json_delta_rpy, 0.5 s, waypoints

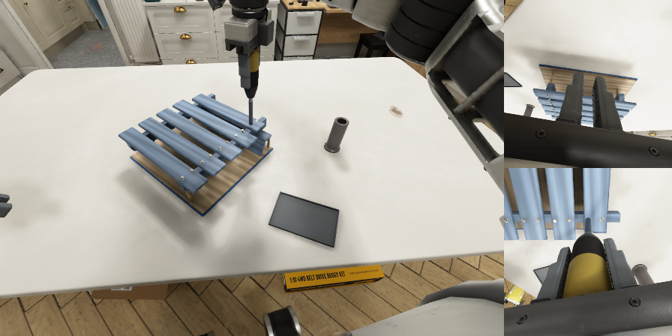R 574 -139 227, 1 0 -100, 76 -65 1, 36. L 375 302 185, 25 -43 -87, 86 51 0, 12. Base. Head -15 49. Camera 115 -20 459, 64 -17 -75, -26 -97 0

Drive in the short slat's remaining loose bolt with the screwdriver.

{"right": {"position": {"x": -2.5, "y": -1.4, "z": -2.0}, "rotation": {"roll": 0.1, "pitch": 0.2, "yaw": 0.5}, "grip": 0.18}, "left": {"position": {"x": 0.9, "y": 0.2, "z": 0.5}}, "head": {"pan": 0.1, "tilt": 0.0}}
